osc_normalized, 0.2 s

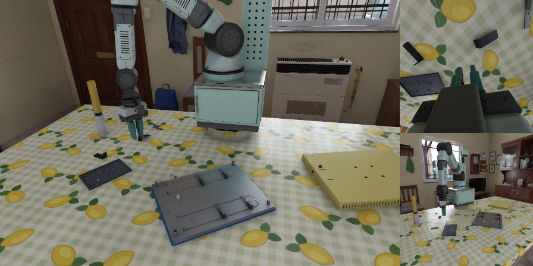R 216 -325 821, 0 1 -100, -85 52 0, 20. Camera 1001 154 1282, -85 -25 -46, -26 96 -4

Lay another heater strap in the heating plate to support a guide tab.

[-0.239, -0.067, -0.001, 0.004, -0.002, 0.059, 0.58]
